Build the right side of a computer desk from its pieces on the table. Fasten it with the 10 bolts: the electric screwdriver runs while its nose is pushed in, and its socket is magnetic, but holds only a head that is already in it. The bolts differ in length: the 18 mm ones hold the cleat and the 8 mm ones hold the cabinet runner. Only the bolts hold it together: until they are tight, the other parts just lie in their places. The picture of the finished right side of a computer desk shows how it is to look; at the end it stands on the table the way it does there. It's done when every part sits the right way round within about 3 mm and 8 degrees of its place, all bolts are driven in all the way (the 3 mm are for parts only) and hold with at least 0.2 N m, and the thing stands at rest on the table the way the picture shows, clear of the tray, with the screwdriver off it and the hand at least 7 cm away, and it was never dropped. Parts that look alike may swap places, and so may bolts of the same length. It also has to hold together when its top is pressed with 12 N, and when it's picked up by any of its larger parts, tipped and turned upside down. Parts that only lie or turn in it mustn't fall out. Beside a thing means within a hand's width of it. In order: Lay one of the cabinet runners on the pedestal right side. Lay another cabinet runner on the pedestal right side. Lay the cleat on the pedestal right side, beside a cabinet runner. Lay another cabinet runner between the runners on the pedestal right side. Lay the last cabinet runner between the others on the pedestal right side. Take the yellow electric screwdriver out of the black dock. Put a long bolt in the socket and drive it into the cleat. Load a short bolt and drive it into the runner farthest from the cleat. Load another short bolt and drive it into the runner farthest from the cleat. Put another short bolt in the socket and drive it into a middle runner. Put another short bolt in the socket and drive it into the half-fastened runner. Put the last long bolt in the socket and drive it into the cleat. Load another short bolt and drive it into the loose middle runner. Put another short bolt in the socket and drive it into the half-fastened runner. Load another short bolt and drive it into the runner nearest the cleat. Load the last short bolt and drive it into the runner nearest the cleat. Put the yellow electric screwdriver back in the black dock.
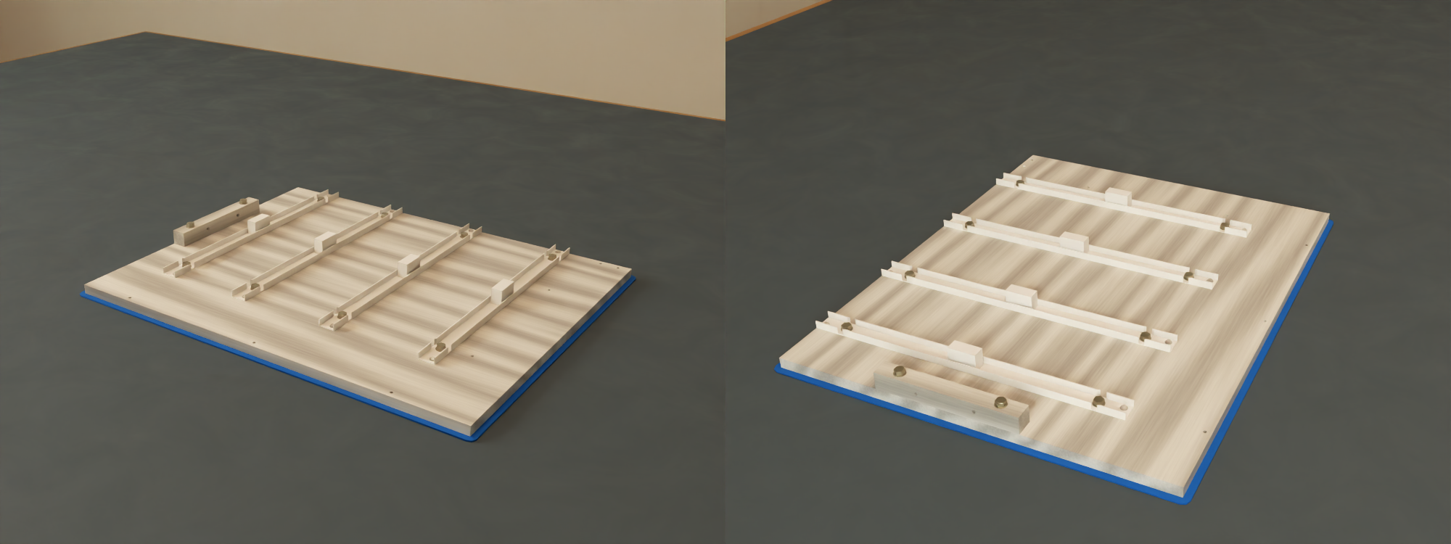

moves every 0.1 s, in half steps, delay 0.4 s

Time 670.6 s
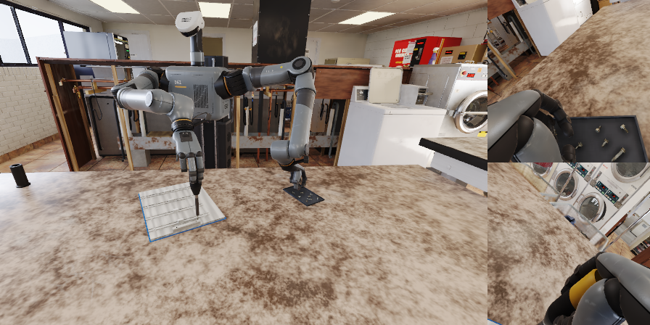C522 R465572406504600497533496406026t517527623i526570624m506570624r486542556e384524485 L562613462519597482449494414002t517466607i525441609m506456575r487460567e558498498

Ri500484495
Ri500484495
Ri500484495
Ri500484496m499482493
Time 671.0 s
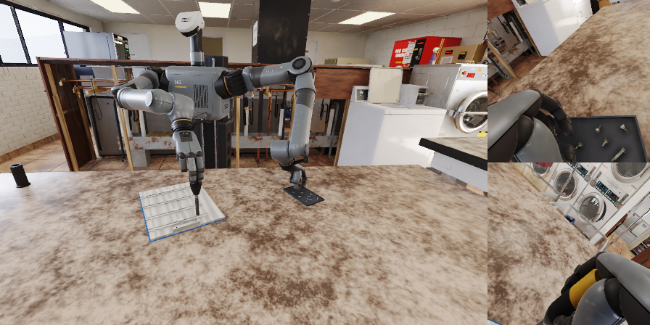C522 R465572406504600497533496406027t517527623i526570625m506570624r486542556e384524485 L562613462519597482449494414002t517466607i525441609m506456575r487460567e558498498

Ri500484496m499482493
Ri500484496m499482493
Ri500484495m499482492
Ri500484495m499482492
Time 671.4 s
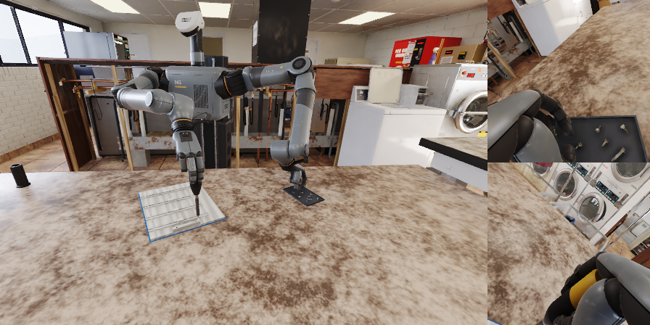C522 R465572406504600497533496406026t517527623i526570624m506570624r486542556e384524485 L562613462519597482449494414002t517466607i525441609m506456575r487460567e558498498

Ri500484495
Ri500484496m499482493
Ri500484496m499482493
Ri500484496m499482493
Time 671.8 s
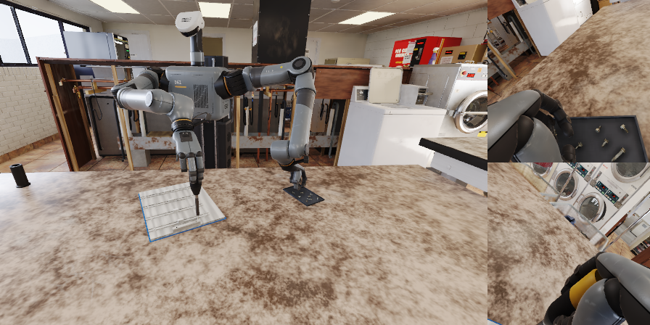C522 R465572406504600497533496406026t517527623i526570624m506570624r486542556e384524485 L562613462519597482449494414002t517466607i525441609m506456575r487460567e558498498

Ri500484495m499482493
Ri500484495
Ri500484495
Ri500484496m499482493
